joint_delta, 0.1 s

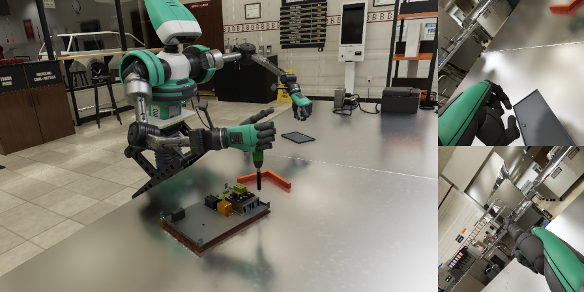R joints 40 32 3 68 110 -37 9, 706 -354 245, 50 87 4, 86 -50 12, 0, tips 65 95 80, 22 42 74, 5 40 74, -11 39 73, -29 45 75. L joints 118 63 -128 95 103 -28 -12, 583 282 83, 6 0 -100, -82 57 -5, 4, tips 17 -34 106, 18 -61 108, 7 -43 74, -10 -40 66, -21 -39 59. Torso joints 208. Base. Camera 1034 -1159 484, -51 80 -32, 85 52 -6

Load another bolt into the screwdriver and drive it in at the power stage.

R500505498506497502508500t499500500i500501496m500502496r500501497l500500499 L472493519456509476513499t500500500i499500500m500500500r500500499l500500500 T498 B500500500
